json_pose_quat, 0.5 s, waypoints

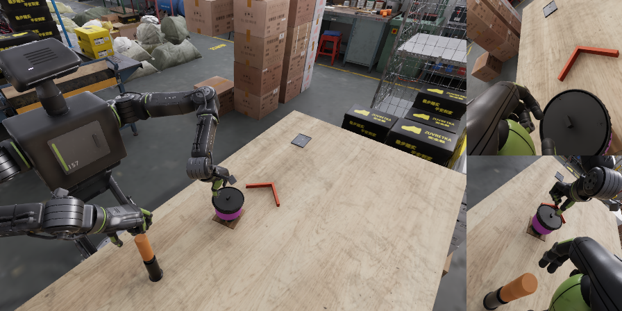R 461 -59 273, 0 0 -100, 2 100 0, 60, tips 15 9 125, 24 84 126, 6 84 125, -10 40 66, -21 39 59. L 468 286 164, 0 -1 -100, 28 -96 1, 16, tips 18 -25 106, 17 -68 108, 6 -43 74, -10 -41 66, -21 -39 59. Base. Camera 940 -180 884, -51 58 -64, 76 65 -1
{"right": {"position": [0.461, -0.059, 0.273], "rotation": [0.002, -0.010, -1.000, -0.001], "gripper": 0.060, "thumb": [0.015, 0.009, 0.125], "index": [0.024, 0.084, 0.126], "middle": [0.006, 0.084, 0.125], "ring": [-0.010, 0.040, 0.066], "little": [-0.021, 0.039, 0.059]}, "left": {"position": [0.468, 0.286, 0.164], "rotation": [0.003, 0.990, 0.142, -0.002], "gripper": 0.016, "thumb": [0.018, -0.025, 0.106], "index": [0.017, -0.068, 0.108], "middle": [0.006, -0.043, 0.074], "ring": [-0.010, -0.041, 0.066], "little": [-0.021, -0.039, 0.059]}, "base": [0.000, 0.000, 0.000]}

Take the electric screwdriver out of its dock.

{"right": {"position": [0.460, -0.050, 0.260], "rotation": [0.001, -0.009, -1.000, -0.001], "index": [0.024, 0.085, 0.126], "middle": [0.006, 0.085, 0.126]}, "left": {"position": [0.469, 0.286, 0.164], "middle": [0.006, -0.044, 0.075], "ring": [-0.010, -0.041, 0.065]}}
